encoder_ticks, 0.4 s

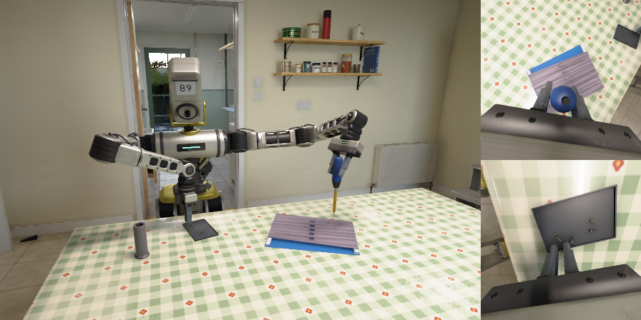R joints 103 16 -113 133 -94 67 12, 244 -38 38, 0 0 -100, 98 21 0, 12. L joints 103 78 -80 67 -66 102 -68, 434 485 245, 21 -46 -86, -91 -40 0, 34. Torso joints 306. Base. Camera 1322 -116 554, -93 25 -25, 26 96 0
3222,2234,763,3557,980,2812,2188,12,3215,2931,1140,2814,1293,3213,1271,34,306,0,0,2048

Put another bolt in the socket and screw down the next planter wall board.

3203,2227,744,3549,954,2806,2196,12,3194,2868,1139,2558,1237,3241,1096,0,306,0,0,2048
